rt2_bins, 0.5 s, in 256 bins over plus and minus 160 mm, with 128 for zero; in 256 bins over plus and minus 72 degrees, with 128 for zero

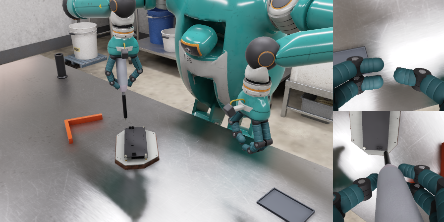R 392 -106 192, 5 -4 -100, 81 -58 6, 18, tips 0 -18 143, 12 20 145, -12 16 145. L 386 320 141, 3 -5 -100, -34 -94 4, 11, tips 0 15 129, 12 -13 131, -12 -13 131. Base. Camera 1029 642 608, -66 -59 -47, -66 75 -1

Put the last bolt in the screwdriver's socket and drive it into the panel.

0 128 126 123 127 128 129 248 128 128 128 128 128 128 128 128 128 126 133 129 132 130 128 233 128 128 128 128 128 128 128 128 128 128 128 128
